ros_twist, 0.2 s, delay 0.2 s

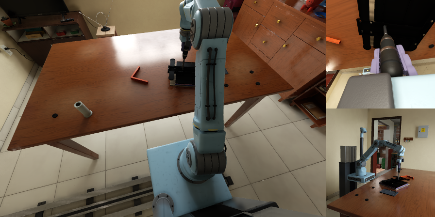R 658 -119 196, 1 0 -100, 0 -100 0, 32. Base. Camera 8 168 624, 52 -13 -84, -24 -97 0

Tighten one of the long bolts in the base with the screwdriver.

twist: {linear: {x: 0.005, y: -0.004, z: -0.026}, angular: {x: 0.00, y: 0.00, z: 0.00}}
gripper: {position: 0.000}
cmd_vel: {linear: {x: 0.000, y: 0.000}, angular: {z: 0.00}}
